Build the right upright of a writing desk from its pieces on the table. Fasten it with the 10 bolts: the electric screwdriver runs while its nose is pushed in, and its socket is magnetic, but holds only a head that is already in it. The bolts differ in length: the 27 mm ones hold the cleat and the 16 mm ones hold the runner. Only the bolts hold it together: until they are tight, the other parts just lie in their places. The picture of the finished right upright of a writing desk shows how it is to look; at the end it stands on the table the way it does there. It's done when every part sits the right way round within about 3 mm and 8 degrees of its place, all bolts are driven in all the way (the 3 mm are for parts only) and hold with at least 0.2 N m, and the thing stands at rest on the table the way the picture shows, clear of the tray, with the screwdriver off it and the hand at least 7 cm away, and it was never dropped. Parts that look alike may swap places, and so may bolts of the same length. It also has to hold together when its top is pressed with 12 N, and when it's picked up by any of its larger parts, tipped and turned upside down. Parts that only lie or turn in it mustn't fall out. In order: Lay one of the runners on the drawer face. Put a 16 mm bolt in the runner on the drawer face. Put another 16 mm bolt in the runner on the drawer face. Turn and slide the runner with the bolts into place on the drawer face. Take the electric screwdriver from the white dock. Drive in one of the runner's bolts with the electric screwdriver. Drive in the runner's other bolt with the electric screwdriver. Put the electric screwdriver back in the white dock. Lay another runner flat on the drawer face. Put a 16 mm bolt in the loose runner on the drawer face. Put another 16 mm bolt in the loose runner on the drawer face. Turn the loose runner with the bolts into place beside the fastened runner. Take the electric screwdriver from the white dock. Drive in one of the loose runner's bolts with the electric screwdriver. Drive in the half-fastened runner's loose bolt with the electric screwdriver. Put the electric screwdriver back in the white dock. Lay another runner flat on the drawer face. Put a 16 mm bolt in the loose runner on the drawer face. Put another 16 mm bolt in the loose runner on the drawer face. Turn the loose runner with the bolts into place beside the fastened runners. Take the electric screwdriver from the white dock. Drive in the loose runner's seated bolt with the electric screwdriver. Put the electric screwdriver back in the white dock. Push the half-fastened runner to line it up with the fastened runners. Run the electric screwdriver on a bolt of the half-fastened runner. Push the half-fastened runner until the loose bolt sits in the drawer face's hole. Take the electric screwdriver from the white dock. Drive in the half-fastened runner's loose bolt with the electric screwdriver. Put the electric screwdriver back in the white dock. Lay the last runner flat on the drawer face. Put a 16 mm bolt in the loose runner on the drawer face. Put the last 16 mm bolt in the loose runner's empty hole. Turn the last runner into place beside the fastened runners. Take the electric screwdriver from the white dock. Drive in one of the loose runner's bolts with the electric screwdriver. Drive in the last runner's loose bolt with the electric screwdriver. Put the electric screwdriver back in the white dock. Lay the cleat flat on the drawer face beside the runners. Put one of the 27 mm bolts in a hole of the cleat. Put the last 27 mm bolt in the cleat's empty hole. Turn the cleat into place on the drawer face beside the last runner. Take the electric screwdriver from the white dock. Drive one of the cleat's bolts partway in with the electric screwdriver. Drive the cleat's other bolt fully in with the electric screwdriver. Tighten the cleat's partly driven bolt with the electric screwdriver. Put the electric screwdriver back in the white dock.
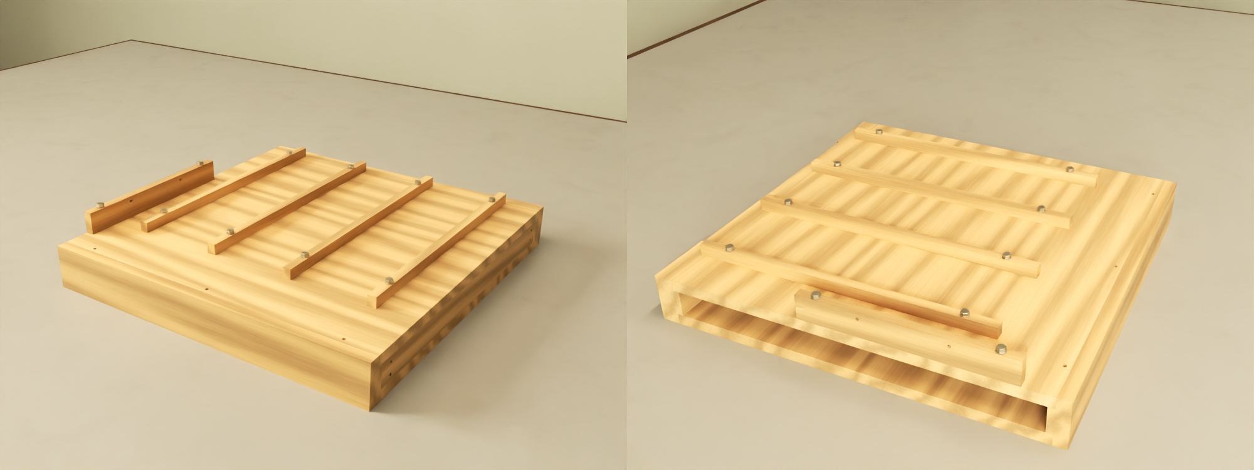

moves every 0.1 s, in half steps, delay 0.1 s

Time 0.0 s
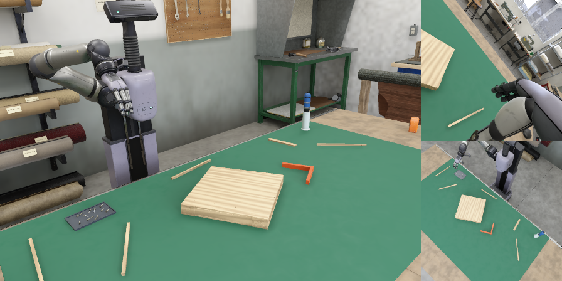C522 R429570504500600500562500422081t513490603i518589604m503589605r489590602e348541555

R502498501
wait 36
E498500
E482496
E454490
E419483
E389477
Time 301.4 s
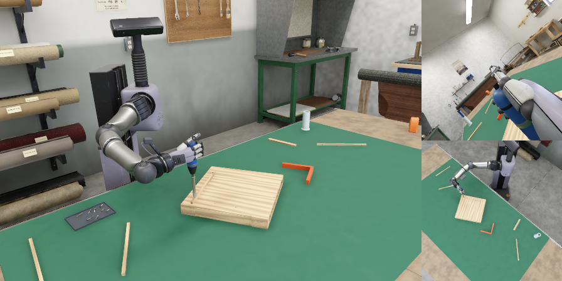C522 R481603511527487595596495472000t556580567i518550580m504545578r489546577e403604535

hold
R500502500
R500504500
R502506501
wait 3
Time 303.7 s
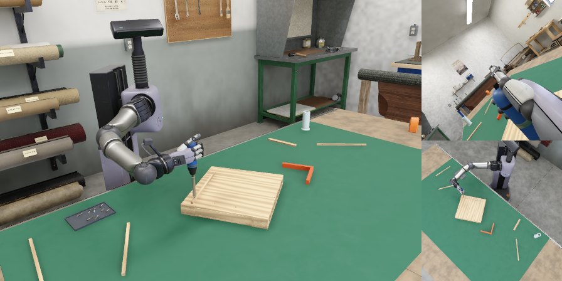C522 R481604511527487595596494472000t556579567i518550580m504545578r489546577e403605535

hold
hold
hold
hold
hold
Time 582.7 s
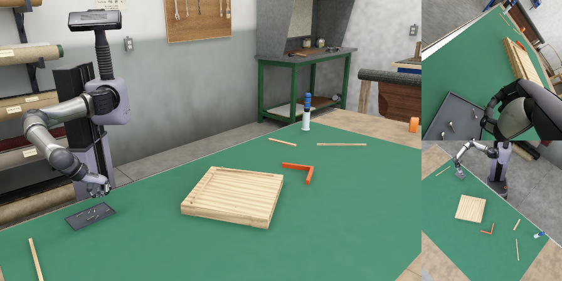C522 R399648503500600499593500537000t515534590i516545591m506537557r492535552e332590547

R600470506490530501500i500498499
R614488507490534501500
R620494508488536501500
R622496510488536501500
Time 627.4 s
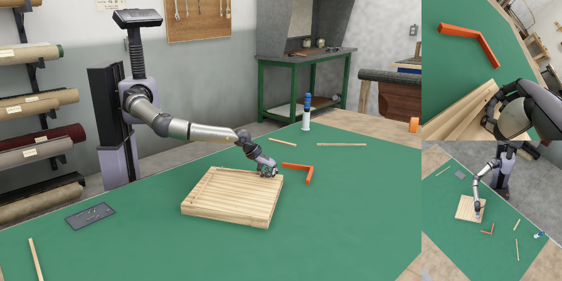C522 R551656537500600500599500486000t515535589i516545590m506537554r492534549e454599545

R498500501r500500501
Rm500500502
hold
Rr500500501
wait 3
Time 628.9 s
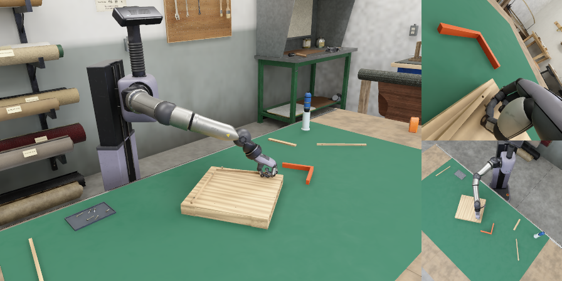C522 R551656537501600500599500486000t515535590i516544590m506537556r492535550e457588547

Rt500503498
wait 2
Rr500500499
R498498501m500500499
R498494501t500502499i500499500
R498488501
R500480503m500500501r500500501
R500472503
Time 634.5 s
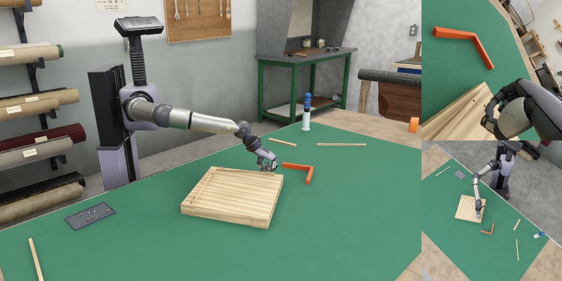C522 R550649538498600494598501481000t515535590i516544591m506537558r492535552e455590545

R499480508470520508500
R501482507470518508500
R499486508470518508500
R501494507468514509500
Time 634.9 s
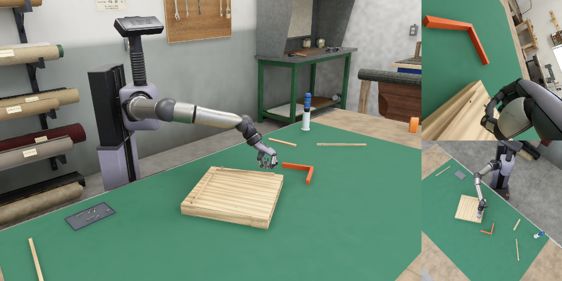C522 R550647538492597479596501471000t515535590i516544591m506537558r492535552e457585548

R499504508468512509500
R499516508468508509500
R498522507471504509500e528508523
R500520506477502507500
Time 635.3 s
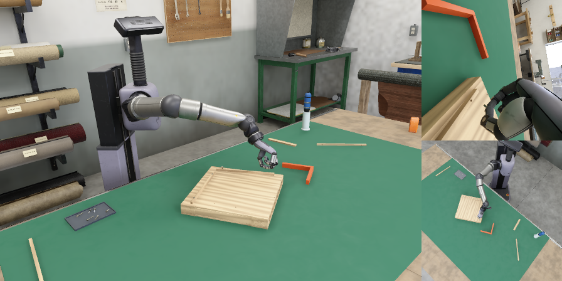C522 R550648539486592463594500465000t515535590i516544591m506537558r492535552e462583553

R500512503485500505500
hold
hold
hold
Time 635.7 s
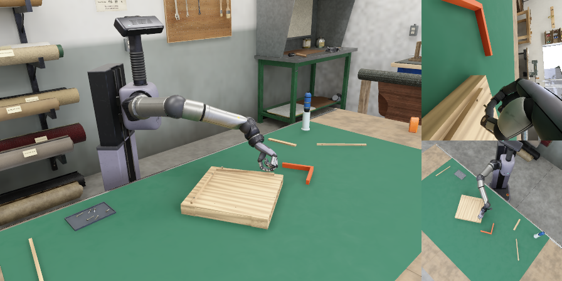C522 R550650539483588456593500464000t515535590i516544591m506537558r492535552e465584555

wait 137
R499498508
R502498514
R503498516
hold
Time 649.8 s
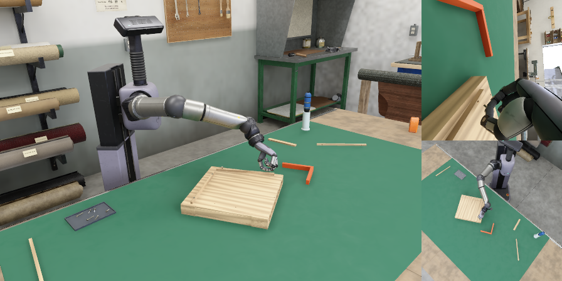C522 R550650540483588456593500464000t515535590i516544591m506537558r492535552e465584555

hold
hold
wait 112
R500496503498500501500
R500496503490500504500
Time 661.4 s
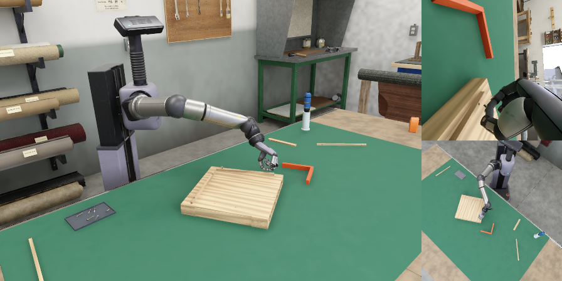C522 R551650540483588456593500464000t515535590i516544591m506537558r492535552e466584556

R500496506480500507500
R501498507472500511500
R501496507469502511500
R501498507468502512500
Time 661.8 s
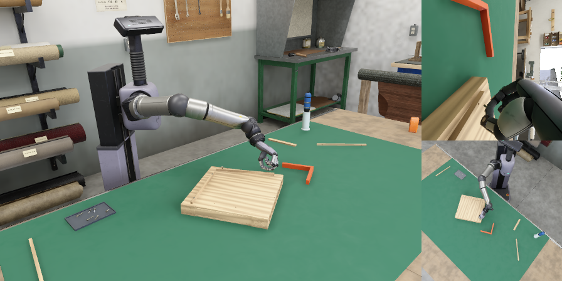C522 R551650541480583447593500464000t515535590i516544591m506537558r492535552e468584558

R501498507467500510500
R501498507465500512500
R499498508465500512500
R498498507465500512500
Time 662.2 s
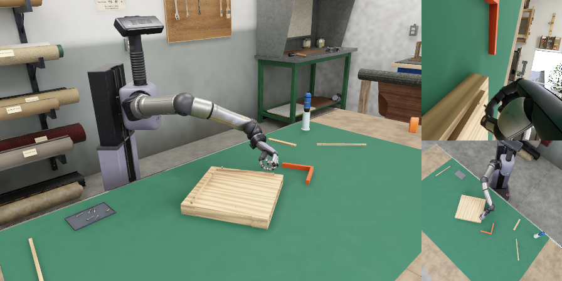C522 R551649541475571434593500464000t515535590i516544591m506537558r492535552e472585564

R500498506468500512500
R500500506468500512500e522524534
R501500507466502513500
R500500506465502512500
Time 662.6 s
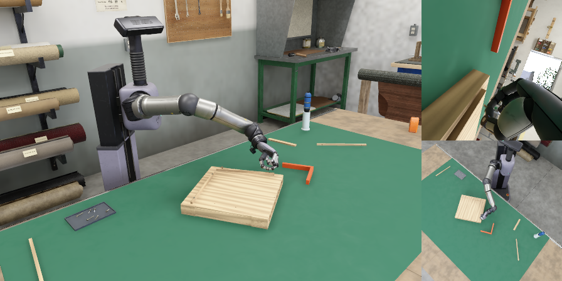C522 R551649541470556423593499464000t515535590i516544591m506537558r492535552e476587570

R502498506465500512500
R500500506467500510500
R501502507468500512500
R500502506469500511500
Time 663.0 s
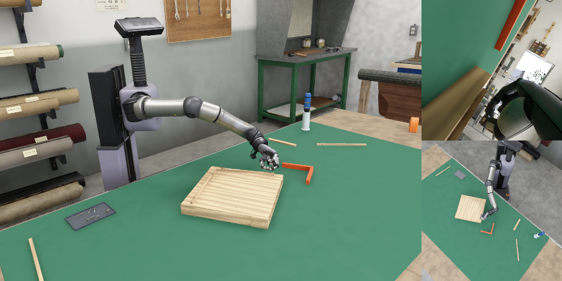C522 R551649541467539414593499464000t515535590i516544591m506537558r492535552e479591576

R500500506474500509500
R500500506481500506500
R498498504490500504500
hold
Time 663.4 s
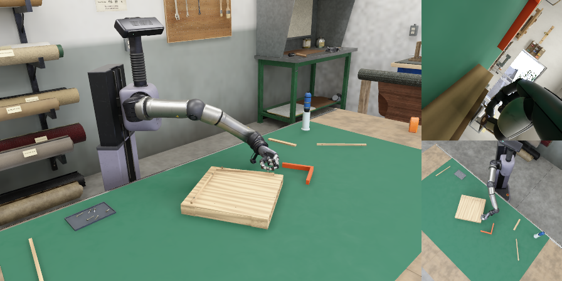C522 R551649542465525410593499464000t515535590i516544591m506537558r492535552e481595581

R498498501
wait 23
R498498504
R498500504
hold
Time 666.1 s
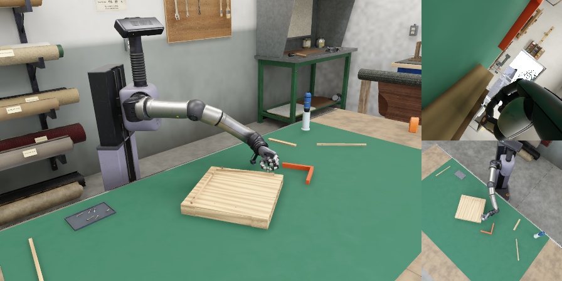C522 R551649542465524409593499464000t515535590i516544591m506537558r492535552e482596582

R497500503
hold
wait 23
R498504501
R498508501
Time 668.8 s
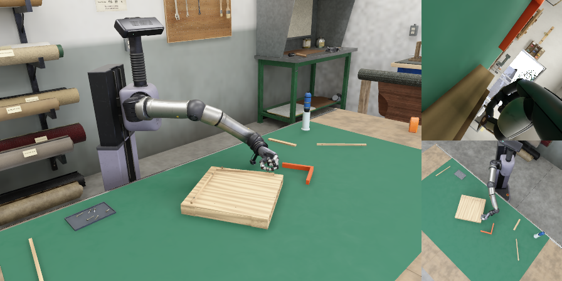C522 R551649542465524409593499464000t515535590i516544591m506537558r492535552e482596582

R500510503
hold
hold
hold
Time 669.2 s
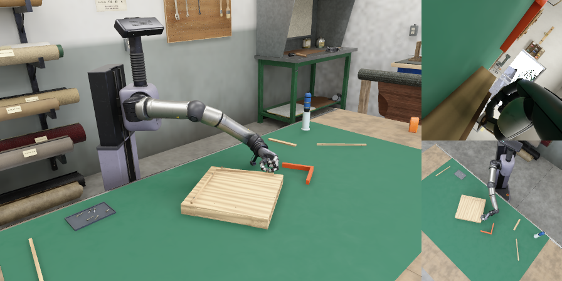C522 R551651542465524409593499464000t515535590i516543591m506537558r492535552e482598582

hold
hold
hold
hold
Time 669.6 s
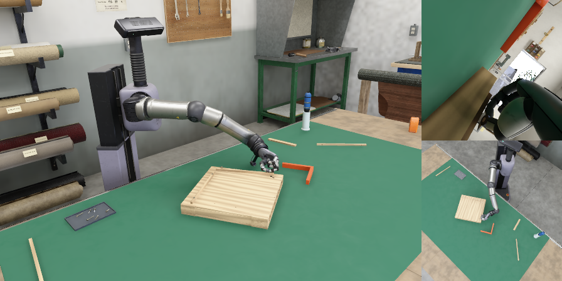C522 R551651542465524409593499464000t515535590i516543591m506537558r492535552e482598582

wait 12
R498488501
R498476501
R498468501
R498468501
R497476503
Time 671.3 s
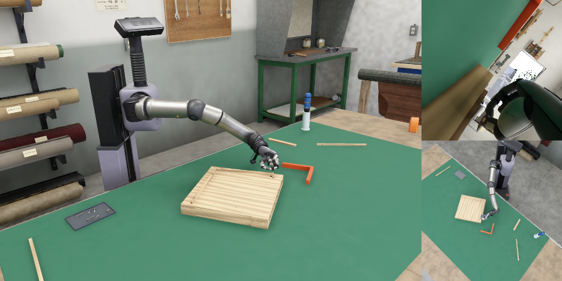C522 R551648542465524409593499464000t515535590i516543591m506537558r492535552e482596582

hold
hold
hold
hold
hold
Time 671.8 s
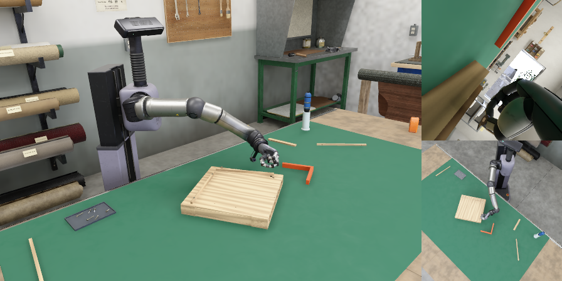C522 R551646542465524409593499464000t515535590i516543591m506537558r492535552e481593581

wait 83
R500494503509500498500i500501500m500500501r500499500
R500488503525500492500t500498500i500502501m499500502r500499502
R500480503541498486500t500494500i499506501m499500504r500499503
R500476500552498481500i499506501r500500503
R499476498558498479500t500494500i499505500r500500502e462450435
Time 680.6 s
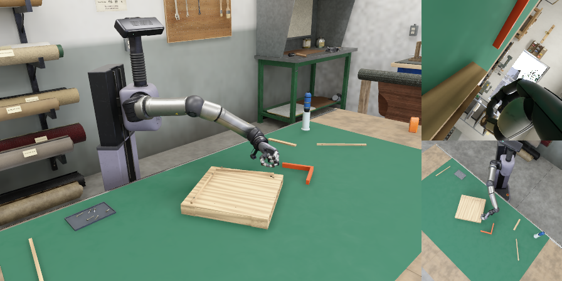C522 R551645542466534412593499464000t515534590i516546592m505537560r492534553e480590579

R497478497560500477500t500497500
R496478495561500476500
R496480493561500476500
R496482493561500476500
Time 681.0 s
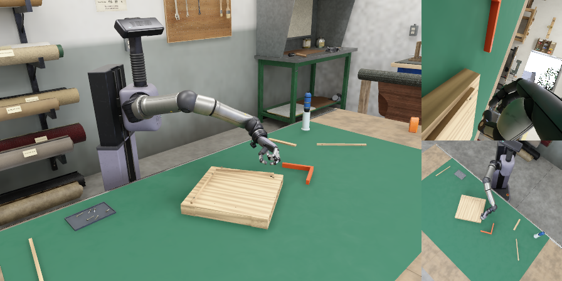C522 R551643542472564428593500464003t515528590i515551592m505537562r492534555e474583568

R495484491561500476500
R496484490560500477500e449502435
R496486490555500478500
R496488490544500483500
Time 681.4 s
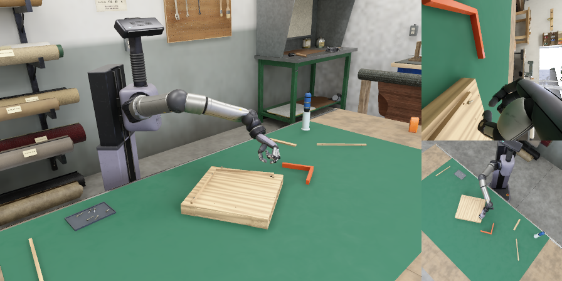C522 R551642541482587453593500464003t515528590i515551592m505537562r492534555e466580558

hold
R499494498513500494500
hold
R498498501
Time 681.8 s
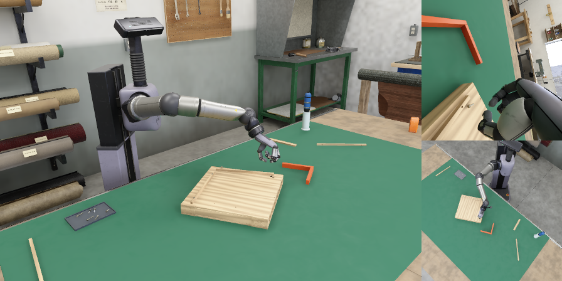C522 R551641541489595470593500464003t515528590i515551592m505537562r492534555e461581553

hold
hold
hold
hold
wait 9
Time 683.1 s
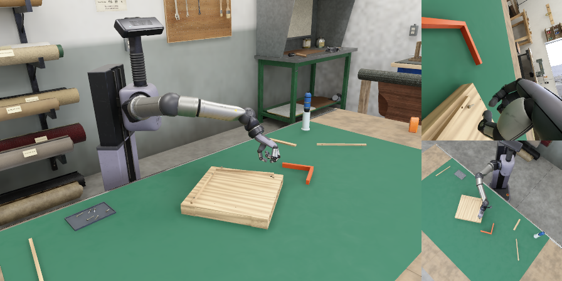C522 R551641541489595471593500464003t515528590i515551592m505537562r492534555e461581553

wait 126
E490499
E464498
E431496
E402494
E388493
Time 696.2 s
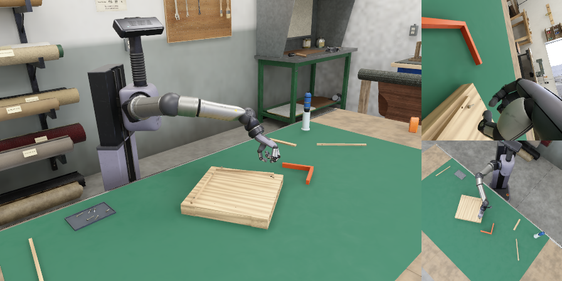C522 R551641541489595471593500464003t515528590i515551592m505537562r492534555e461581553

E393494
E417495
hold
hold
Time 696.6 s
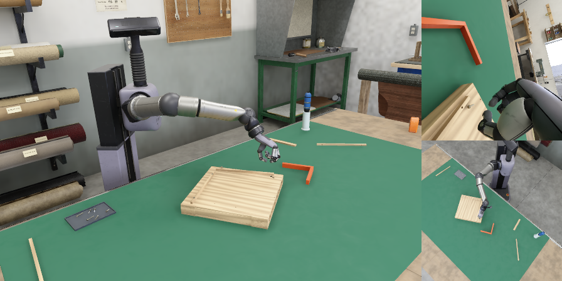C522 R551641541489595471593500464003t515528590i515551592m505537562r492534555e461581553

hold
hold
hold
hold
hold
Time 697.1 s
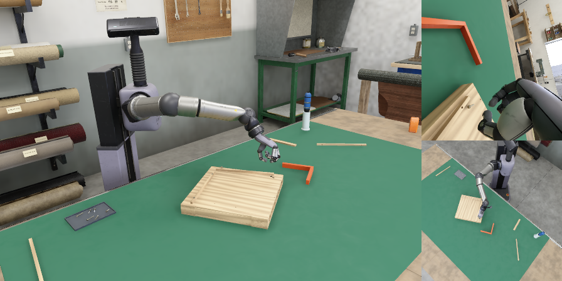C522 R551641541489595471593500464003t515528590i515551592m505537562r492534555e461581553

hold
R498498502
R483498492500512500500
R462498478502530498500
R437498458505550497500
R421498447507564495500
R411498438508570493500e457498469
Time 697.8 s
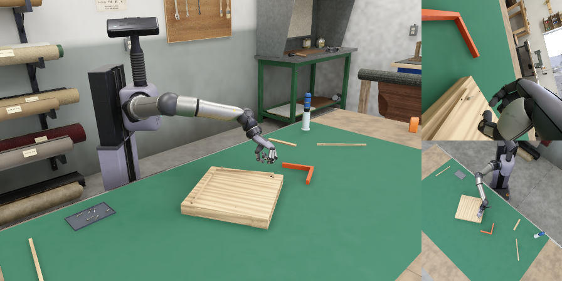C522 R547641538486596474588500453003t515528590i515551592m505537562r492534555e459580551

R407498438508574493500
R405498437505576495500
R407496438503576495500
R407498438503576495500e459508471
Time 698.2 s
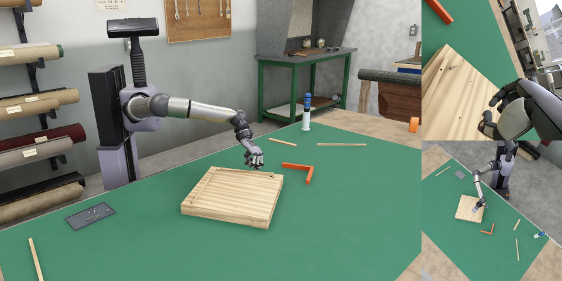C522 R533641528481597485563500423003t515528590i515551592m505537562r492534555e452580546

R404500439504576493500
R404500439502576492500
R402498439502576492500
R402496439500576492500
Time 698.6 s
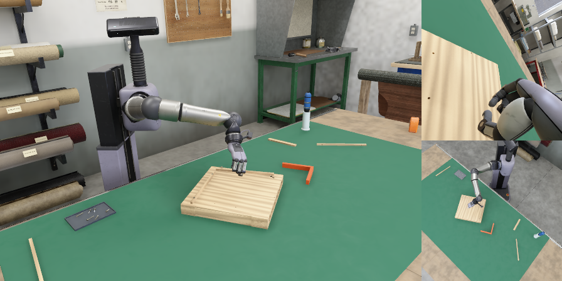C522 R518641518481598495527500404003t515528590i515551592m505537562r492534555e445581541

R402498439500576492500
R402498439500576492500
R405500437497574493500
R405498435497574493500
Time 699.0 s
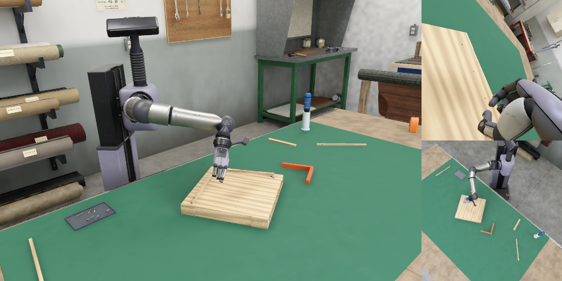C522 R503641508486599502486500401003t515528590i515551592m505537562r492534555e438583538

R405498435495576493500e462526484
R405498437495576493500
R402500441495576493500
R404500441493576494500
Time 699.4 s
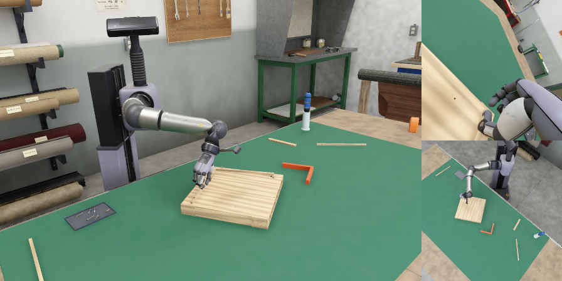C522 R489641498492599506447500415003t515528590i515551592m505537562r492534555e431586535

R404500443493576494500
R406500444491576496500
R406500444491574496500
R407500446493572496500
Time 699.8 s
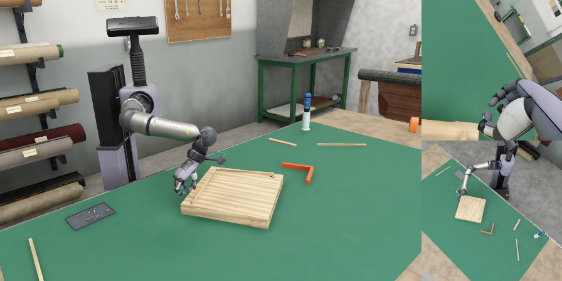C522 R474641488497600505417501444003t515528590i515551592m505537562r492534555e427589534

R413498449492568498500
R434498462494552499500
R459498479
hold
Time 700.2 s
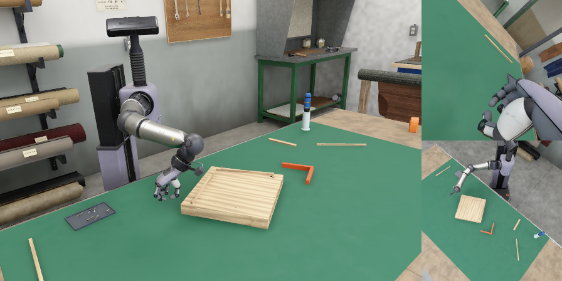C522 R460642479500600501403501478003t515528590i515551592m505537562r492534555e425591533

hold
hold
hold
hold
B502502502
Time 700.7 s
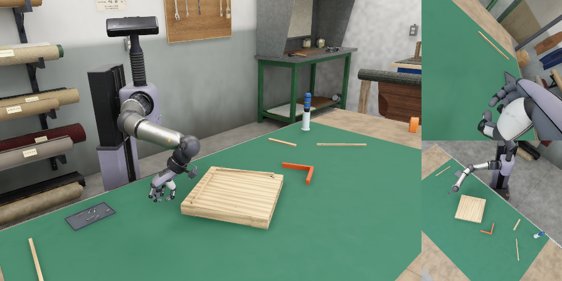C522 R458642478500600500401500483003t515528590i515551592m505537562r492534555e425591533

B510509507
B522520515
B533530522
B539536527
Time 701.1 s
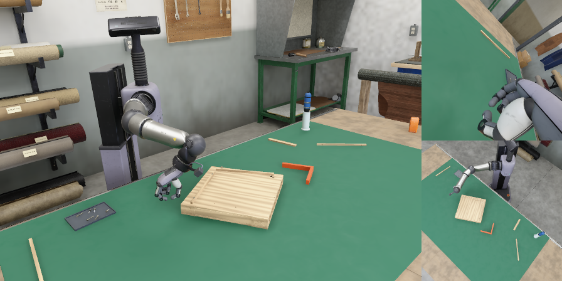C522 R465642482501600501402501481003t515528590i515551592m505537562r492534555e432591538

B540537528
R498498499 B536534526
B529527522
B519518514
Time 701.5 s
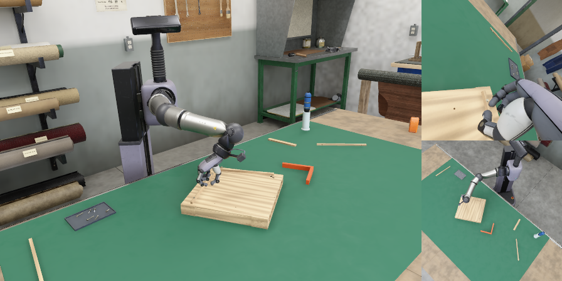C522 R498642503500600500404500473003t515528590i515551592m505537562r492534555e459591554

B509508506
B509506506
B519513513
B532522520
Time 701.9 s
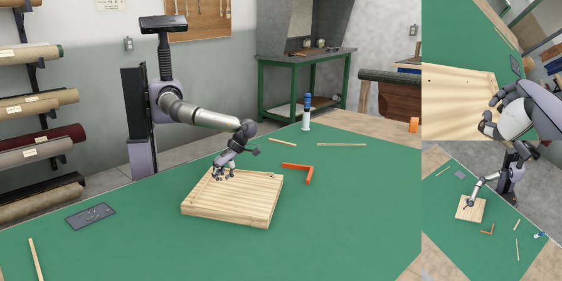C522 R508642510501600501405501470003t515528590i515551592m505537562r492534555e469591561

B541528526
B544531528
B543530527
B536526524
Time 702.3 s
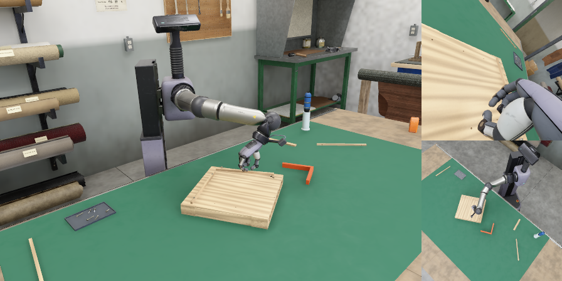C522 R536641528500600500407500463003t515528590i515551592m505537562r492534555e492591576

B526518517
B513509509
hold
hold
